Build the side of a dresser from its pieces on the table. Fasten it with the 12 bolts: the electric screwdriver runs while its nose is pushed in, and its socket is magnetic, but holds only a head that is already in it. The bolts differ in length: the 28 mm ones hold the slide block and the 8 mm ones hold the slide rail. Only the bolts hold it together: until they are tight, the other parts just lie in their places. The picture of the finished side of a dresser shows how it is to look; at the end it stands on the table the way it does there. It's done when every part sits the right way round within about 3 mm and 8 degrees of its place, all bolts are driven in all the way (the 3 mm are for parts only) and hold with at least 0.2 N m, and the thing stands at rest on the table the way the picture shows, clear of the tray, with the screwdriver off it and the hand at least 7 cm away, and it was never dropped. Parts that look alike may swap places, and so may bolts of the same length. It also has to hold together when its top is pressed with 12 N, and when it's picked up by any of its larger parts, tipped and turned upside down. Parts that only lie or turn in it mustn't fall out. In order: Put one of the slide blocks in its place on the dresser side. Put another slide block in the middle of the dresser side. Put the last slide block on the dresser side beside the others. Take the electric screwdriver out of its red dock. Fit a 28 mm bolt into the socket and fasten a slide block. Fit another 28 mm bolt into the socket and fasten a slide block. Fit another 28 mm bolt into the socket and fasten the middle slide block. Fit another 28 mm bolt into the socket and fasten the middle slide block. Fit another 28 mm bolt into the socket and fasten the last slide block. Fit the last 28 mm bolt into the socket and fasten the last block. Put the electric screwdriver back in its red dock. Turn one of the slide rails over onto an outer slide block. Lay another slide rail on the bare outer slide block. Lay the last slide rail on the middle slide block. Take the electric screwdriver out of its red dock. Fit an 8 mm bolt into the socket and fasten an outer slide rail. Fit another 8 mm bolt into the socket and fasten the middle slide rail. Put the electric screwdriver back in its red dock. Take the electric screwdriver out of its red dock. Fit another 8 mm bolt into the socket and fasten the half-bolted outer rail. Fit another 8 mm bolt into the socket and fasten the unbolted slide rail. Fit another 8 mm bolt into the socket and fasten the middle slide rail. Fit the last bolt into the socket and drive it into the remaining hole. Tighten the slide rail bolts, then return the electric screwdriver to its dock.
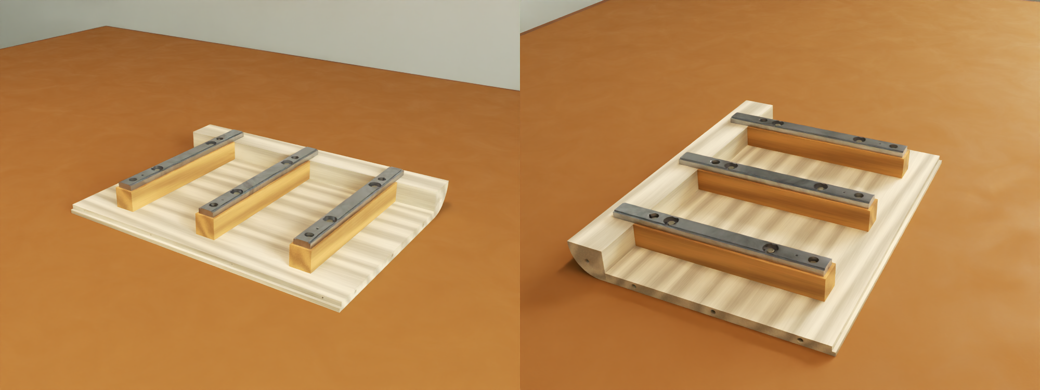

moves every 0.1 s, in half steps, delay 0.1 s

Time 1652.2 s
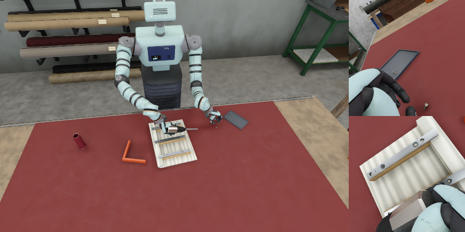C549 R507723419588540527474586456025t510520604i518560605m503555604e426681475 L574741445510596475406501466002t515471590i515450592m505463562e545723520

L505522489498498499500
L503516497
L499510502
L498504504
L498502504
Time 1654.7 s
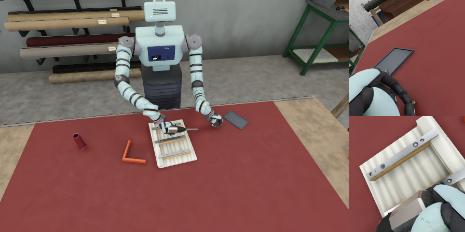C549 R507723419588540527474586456025t512520604i518560605m503555604e426681475 L575744442510596475407500463000t515467590i516456591m506463555e546721518

Rt501520494 Lm500499499
Lm500499499
Li501504497
hold
hold
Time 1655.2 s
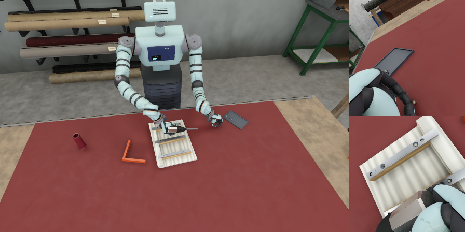C549 R507723419588540527474586456025t511520604i518560605m503555604e426681475 L575744442510596475407500463000t515467590i516456591m506462553e546721518

hold
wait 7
L498496504500502500500
L496496505500508500500
L495496502500516500500
L493496501500524500500
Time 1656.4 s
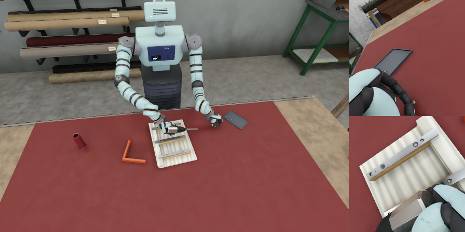C549 R507723419588540527475586456025t511520604i518560605m503555604e426681475 L575744442509596475405500468000t515466590i516456591m506462553e546722518

L491496500500530500500e533510519
L489496500499536502500
L489498500499538502500
L489496500500536500500
L489496500500536500500
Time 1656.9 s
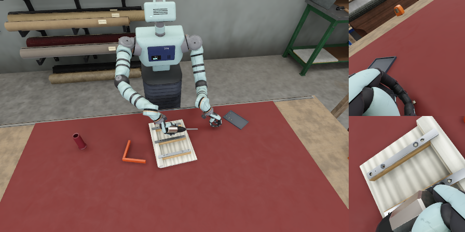C549 R507723419588540527474586456025t511520604i518560605m503555604e425681475 L572744441501596473400500498000t515466590i516456591m506462553e554725524

L489496500499538502500
L489496500499538502500e545494518
L489498500500536500500
L489496500500536500500
L489496500499538502500
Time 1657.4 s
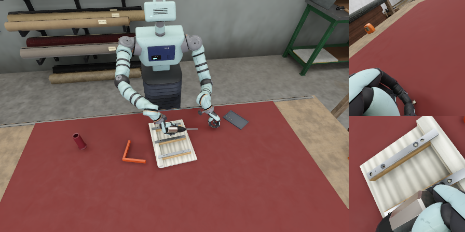C549 R507723419588540527474586456025t511520604i518560605m503555604e426681476 L568744440492596475406500533000t515466590i516456591m506462553e564725530

L488496497499538502500i501504498
L488496497499536502500e540484509
L490496498499536502500
L492496499500536500500
L492496499500536500500
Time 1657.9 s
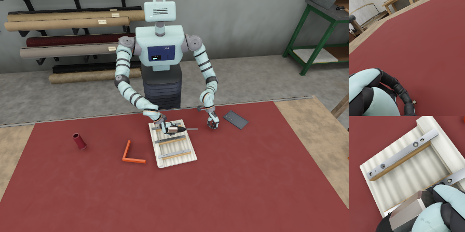C549 R507723419588540527474586456025t511520604i518560605m503555604e426681476 L565745439483596479423500563000t515466590i517456591m506462553e575722533

L489496500499538502500
R502496505 L489496500499538502500
R507500508501502498500 L489496500499536502500
R517506512 L490496498500534500500
R527510514 L490498498500532500500
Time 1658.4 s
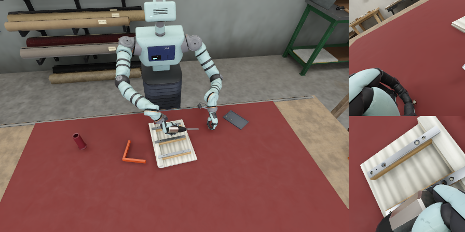C549 R509723420588539526475587457025t511520604i518560605m503555604e426681476 L562745439477596487449500586000t515466590i517456591m506462553e582718536

R532512517501500498500 L491502500499524502500
R535514520 L495508502499514502500
R530512520 L497510503500506500500
R523510517 L497510503500502500500
R516508514 L496506500
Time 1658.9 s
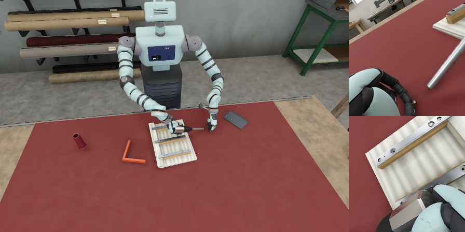C549 R518728423588538527475587457024t510520604i518560605m503555604e433683477 L561748438475596490464500593000t515466589i517456591m506462553e584716536

R508506510 L497502501t501495498i500505498
R505506509501500498500 L497502501
R502502505t503520494
R500498504
Li501504498
